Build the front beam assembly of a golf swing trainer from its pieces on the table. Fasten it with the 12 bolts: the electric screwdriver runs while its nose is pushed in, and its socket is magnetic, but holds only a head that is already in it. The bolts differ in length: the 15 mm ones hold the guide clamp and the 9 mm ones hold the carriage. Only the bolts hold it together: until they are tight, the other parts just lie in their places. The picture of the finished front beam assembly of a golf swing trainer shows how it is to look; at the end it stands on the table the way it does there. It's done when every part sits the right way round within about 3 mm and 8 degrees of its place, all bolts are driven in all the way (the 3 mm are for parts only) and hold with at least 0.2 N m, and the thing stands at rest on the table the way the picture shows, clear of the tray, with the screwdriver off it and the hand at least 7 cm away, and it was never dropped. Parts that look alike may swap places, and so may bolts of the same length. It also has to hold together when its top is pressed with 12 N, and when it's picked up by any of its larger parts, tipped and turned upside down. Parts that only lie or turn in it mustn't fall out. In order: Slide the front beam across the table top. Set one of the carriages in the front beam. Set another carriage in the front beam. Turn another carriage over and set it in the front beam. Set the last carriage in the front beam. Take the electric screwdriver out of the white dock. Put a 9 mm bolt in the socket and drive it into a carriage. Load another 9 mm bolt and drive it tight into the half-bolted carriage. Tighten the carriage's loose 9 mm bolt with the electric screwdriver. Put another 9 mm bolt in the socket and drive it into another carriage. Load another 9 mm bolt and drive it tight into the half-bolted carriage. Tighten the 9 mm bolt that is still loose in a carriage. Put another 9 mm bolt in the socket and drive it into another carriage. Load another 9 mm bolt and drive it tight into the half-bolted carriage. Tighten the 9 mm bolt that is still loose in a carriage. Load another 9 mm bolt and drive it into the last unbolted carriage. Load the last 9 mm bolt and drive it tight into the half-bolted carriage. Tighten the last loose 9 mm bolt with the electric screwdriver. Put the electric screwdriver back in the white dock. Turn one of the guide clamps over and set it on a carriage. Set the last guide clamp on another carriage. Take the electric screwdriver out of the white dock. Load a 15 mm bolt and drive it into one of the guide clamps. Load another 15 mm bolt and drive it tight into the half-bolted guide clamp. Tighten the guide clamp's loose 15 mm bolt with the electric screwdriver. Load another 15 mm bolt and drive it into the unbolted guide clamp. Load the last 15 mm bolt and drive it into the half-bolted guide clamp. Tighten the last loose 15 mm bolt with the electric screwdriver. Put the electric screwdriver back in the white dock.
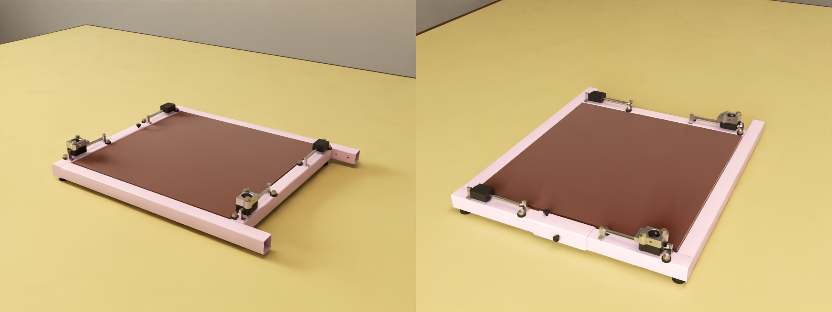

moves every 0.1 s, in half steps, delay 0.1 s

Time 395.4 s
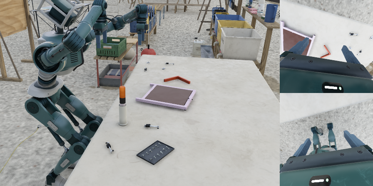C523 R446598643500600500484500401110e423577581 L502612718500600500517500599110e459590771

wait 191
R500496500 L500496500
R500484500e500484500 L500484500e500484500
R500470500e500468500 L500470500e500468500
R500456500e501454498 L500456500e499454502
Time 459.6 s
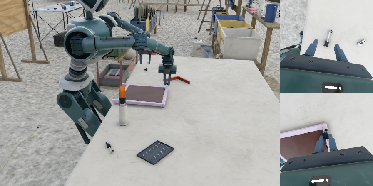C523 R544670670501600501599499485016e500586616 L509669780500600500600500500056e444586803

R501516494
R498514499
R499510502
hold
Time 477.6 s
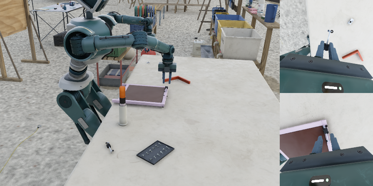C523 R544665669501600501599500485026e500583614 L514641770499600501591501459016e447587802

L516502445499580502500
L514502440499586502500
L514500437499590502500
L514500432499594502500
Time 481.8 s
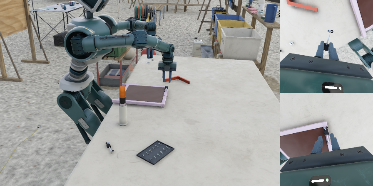C523 R544664673501600501599499485026e501582618 L518642730500600501414500449016e482595795

B500528500
B500524500
B500517500
B500508500
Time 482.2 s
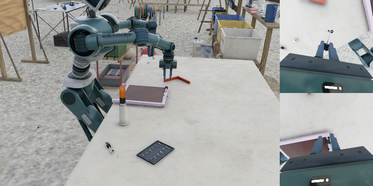C523 R546664684501600500599500485026e502582628 L520642741500600500414500449016e484595805

hold
hold
hold
hold
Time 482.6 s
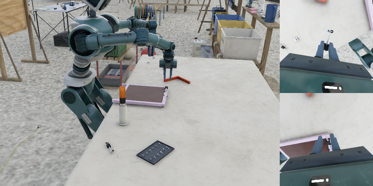C523 R546664683501600501599500485026e502582629 L520642740500600500414500449016e484595806

hold
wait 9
R500498496 L497500496500502500500
R498496487 L490502490500504500500
R493494471500498500530 L479508475500508500500
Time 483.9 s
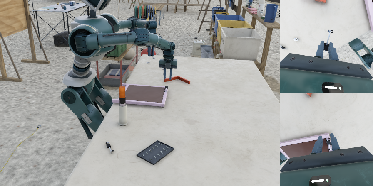C523 R546663682501600501599500485026e502581627 L519642740500600500413500450016e484596806

R486492449500494500500 L469514456500514500500
R483492427500494500500 L462520441500520500500
R478496411500494500500 L452526429500524500500
R475500403500492500500 L448528424500526500500
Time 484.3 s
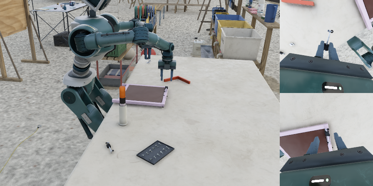C523 R542662668501600501599499489056e500577613 L511646728500600501407501463016e492599800

R478500402500492500500 L446526423499526502500
R481496401499492502500 L446524423499526502500
R484494400499492502500 L448524424500526500500
R482494399499492502500 L450524425498526499500e554526418
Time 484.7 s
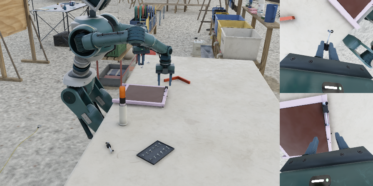C523 R538661646501600501600499495056e494573595 L499652711500600501402500482016e504607785

R476498401500492500500 L449524427498526499500
R475500400500492500500e452490429 L449526427500526500500
R476498398500492500500 L450530428499526502500
R476500398499494502500e444514427 L454536430499526502500
